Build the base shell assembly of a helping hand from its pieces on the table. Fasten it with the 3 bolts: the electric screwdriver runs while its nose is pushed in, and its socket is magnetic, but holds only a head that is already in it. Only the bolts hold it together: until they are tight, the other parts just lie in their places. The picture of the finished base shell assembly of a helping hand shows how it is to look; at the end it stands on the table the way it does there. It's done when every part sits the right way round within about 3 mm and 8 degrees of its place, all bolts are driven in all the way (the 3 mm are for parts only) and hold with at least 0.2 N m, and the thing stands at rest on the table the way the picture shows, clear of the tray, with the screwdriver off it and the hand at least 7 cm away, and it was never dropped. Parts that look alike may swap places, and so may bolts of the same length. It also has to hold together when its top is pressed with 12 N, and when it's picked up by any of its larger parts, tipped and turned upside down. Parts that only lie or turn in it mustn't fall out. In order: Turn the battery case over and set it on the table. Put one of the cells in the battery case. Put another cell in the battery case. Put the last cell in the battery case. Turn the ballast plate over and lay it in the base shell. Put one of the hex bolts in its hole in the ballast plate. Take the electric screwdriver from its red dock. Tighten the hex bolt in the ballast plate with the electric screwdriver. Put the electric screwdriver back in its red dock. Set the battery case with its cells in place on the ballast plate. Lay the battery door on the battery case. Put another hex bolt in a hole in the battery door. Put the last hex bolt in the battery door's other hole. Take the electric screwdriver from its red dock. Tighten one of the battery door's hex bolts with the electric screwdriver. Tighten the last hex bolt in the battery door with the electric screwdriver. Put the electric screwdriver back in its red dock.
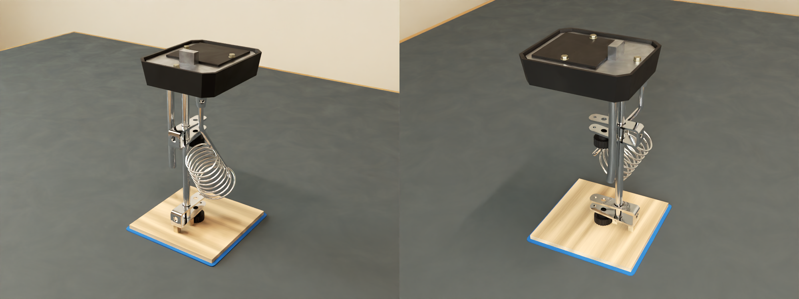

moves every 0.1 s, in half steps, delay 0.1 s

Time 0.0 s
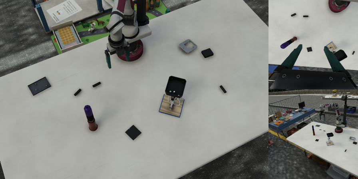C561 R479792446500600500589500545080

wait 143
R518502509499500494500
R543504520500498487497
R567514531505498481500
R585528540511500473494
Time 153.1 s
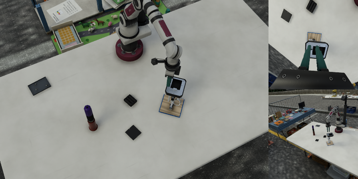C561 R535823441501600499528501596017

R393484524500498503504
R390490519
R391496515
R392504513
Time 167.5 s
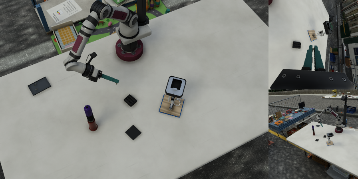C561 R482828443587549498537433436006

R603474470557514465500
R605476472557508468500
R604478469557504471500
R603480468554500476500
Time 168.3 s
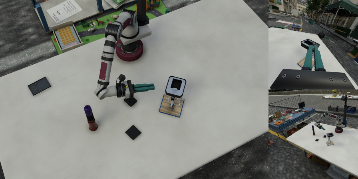C561 R524820431597513522523489403006

R587502471524488491500
R569510475516490495500
R549516482510494497500
R528514489
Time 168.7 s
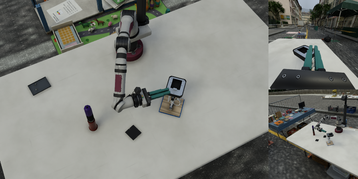C561 R540822426594503533533504406006

hold
hold
hold
hold
hold
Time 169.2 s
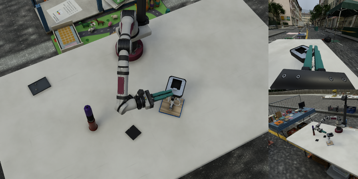C561 R543823425594503533533505406006

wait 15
R503502502
R510506510
R517512521
R516516525
R514518521
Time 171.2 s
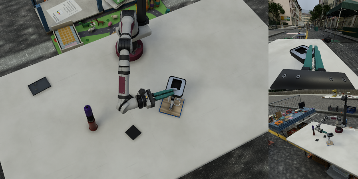C561 R545824427595502532532505405006

R509518512
R503518502
R500512500
R500506500
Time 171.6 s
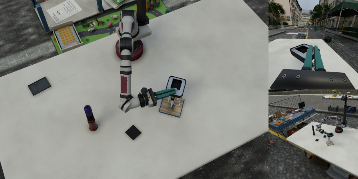C561 R547829430594502533533505406006

R500504500
R501504498
hold
R500502500
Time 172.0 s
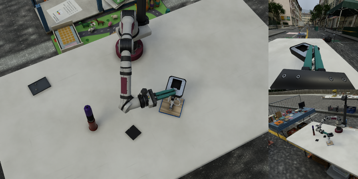C561 R547830430594503533533505406006

hold
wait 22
R498502499
hold
R500504497
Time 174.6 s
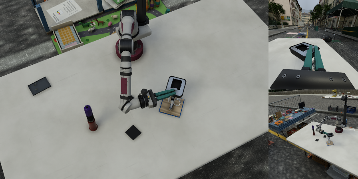C561 R547830430594503533533505406006

hold
R500504500
hold
hold
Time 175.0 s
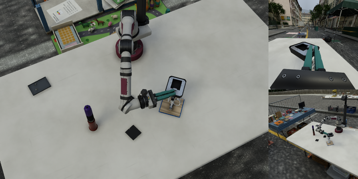C561 R547831430594503533533505406006

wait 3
R500500500500500500515
R500500500500500500506
hold
hold
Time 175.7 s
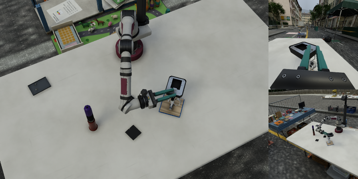C561 R547831430595503532532505405021

hold
hold
hold
hold
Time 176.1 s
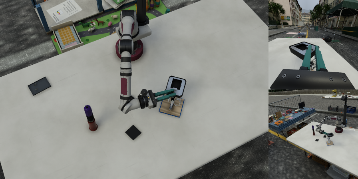C561 R547831430594503533533505406012

hold
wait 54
R500500500500500500505
R490486500501502498500
R477464500503508500508
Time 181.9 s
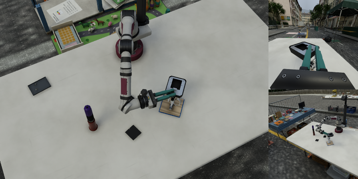C561 R546830430595502532532505405014

R451460495504520501500
R417472490509534502505
R399488488509542502500
R394502487509544502506
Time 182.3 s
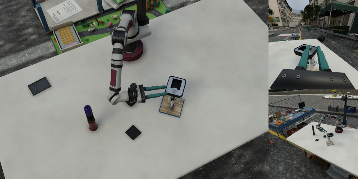C561 R533824428599502513513509401025

R394510487509546504500
R393512489508548506506
R393512489507550508500
R393514489507550510506
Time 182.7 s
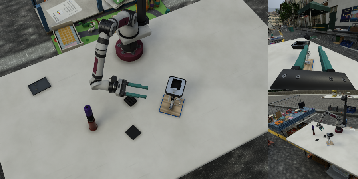C561 R507826425596506473472515405037

R393516491506548512500
R395520495505548514506
R394524497506546515500
R388524495508546516504
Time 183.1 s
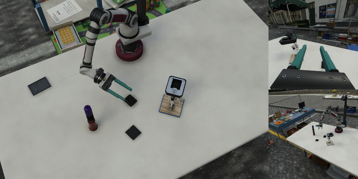C561 R487829424582514444443515419049

R388524495507544518500
R388526498507542518500
R388530498508538516500
R386532494506536515500
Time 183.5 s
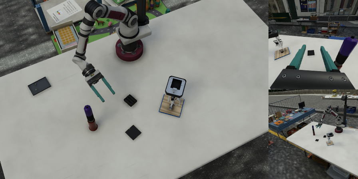C561 R463834424559526423419510442053

R391534487505532516500
R399536481503526515500
R425532470503518512500
R461528465501512508500
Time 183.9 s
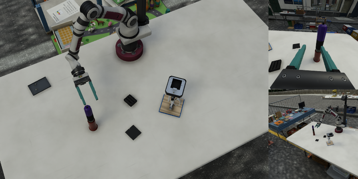C561 R439842419538533414408502460053

R485518473501506506500
R494508488
R498502496
hold
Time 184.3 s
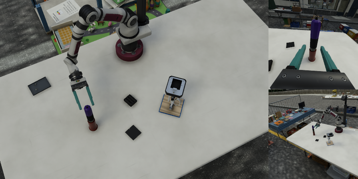C561 R437845416536534413407500462053

hold
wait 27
R501500498
R504504485500496500500
R506510469500490500500
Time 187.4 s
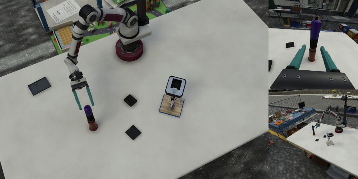C561 R438845414536534413408500461053

R512514461500490500500
R517516458500494500500
R519516459
R518514463
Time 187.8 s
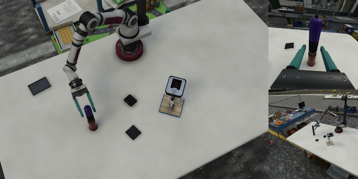C561 R441848406541534416410500456053

R512512474
R507506485
hold
hold
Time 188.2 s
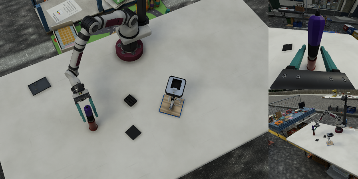C561 R443850402541534415410500457053

R500500500
hold
R500500500500500500460
R500500500500500500460
R500500500500500500460
R500500500500500500460
R500500500500500500466
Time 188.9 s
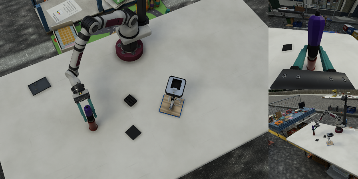C561 R443850401541534415410500457034

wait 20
R500498500
R500478500
R500454497
R498438499
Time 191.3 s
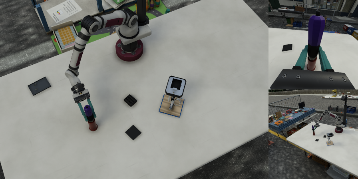C561 R443847402541535415410500457034

R497434500
R499432502
R502432501498498499500
R520430507497494500500
